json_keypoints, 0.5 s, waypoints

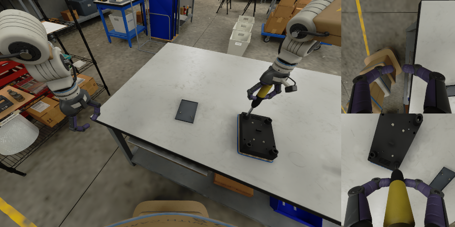R 513 -358 163, 2 4 -100, -10 99 4, 23, tips 0 -21 128, 0 18 130. L 399 291 151, 0 0 -100, 93 -37 0, 17, tips 0 17 130, 0 -16 131. Base. Head 0 50. Camera 101 1 567, 64 0 -77, 0 -100 0
{"right": {"points": [510.2, -362.9, 283.3, 514.9, -379.1, 162.6, 510.7, -336.6, 164.3], "thumb": [0.0, -21.0, 128.5], "index": [0.0, 18.3, 129.8]}, "left": {"points": [399.2, 291.1, 270.9, 415.8, 284.6, 150.9, 381.9, 298.2, 151.0], "thumb": [0.0, 16.7, 130.2], "index": [0.0, -16.5, 130.6]}, "base": [0.0, 0.0, 0.000], "head": [0.001, 0.873]}

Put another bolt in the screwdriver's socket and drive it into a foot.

{"right": {"points": [510.0, -362.9, 276.0, 513.5, -371.3, 155.6, 510.8, -344.2, 156.7], "thumb": [0.0, -2.8, 118.5], "index": [0.0, -11.0, 109.7]}, "left": {"points": [399.4, 290.8, 271.1, 416.0, 284.4, 151.0, 381.8, 298.0, 151.2], "thumb": [0.0, 16.8, 130.2], "index": [0.0, -16.0, 130.4]}}
